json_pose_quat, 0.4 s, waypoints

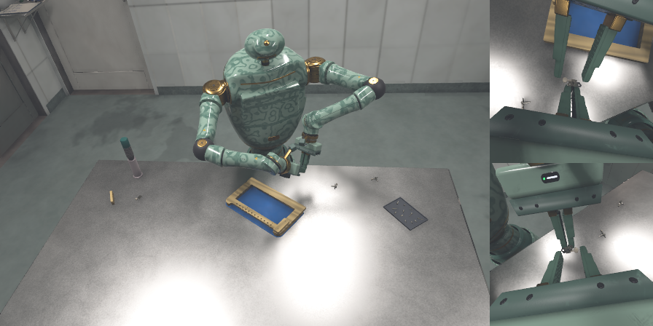R 471 13 126, -36 65 -67, 81 57 12, 33. L 447 42 109, 26 -32 -91, -85 -53 -6, 4. Base. Camera 1630 -417 1282, -74 13 -66, 26 96 -11
{"right": {"position": [0.471, 0.013, 0.126], "rotation": [0.332, -0.399, -0.822, -0.236], "gripper": 0.033}, "left": {"position": [0.447, 0.042, 0.109], "rotation": [0.076, 0.851, -0.480, 0.199], "gripper": 0.004}, "base": [0.000, 0.000, 0.000]}

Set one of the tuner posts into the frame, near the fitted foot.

{"right": {"position": [0.467, 0.024, 0.115], "rotation": [0.328, -0.410, -0.822, -0.221]}, "left": {"position": [0.447, 0.043, 0.109], "rotation": [0.076, 0.852, -0.479, 0.198], "gripper": 0.000}}
